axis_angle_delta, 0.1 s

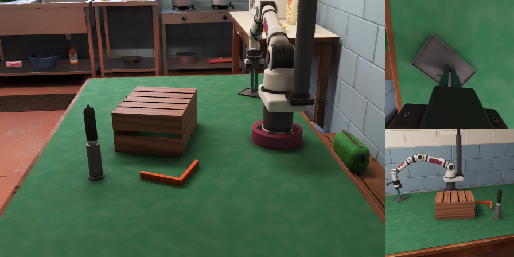R -7 -509 781, 0 9 -100, 100 0 0, 6. Camera 329 1348 1376, -3 -92 -39, -100 4 -2

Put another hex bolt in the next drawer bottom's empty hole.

position: 1.3 0.9 2.2; rotation: -0.42 -0.02 0.91 4.5; gripper: 0.0
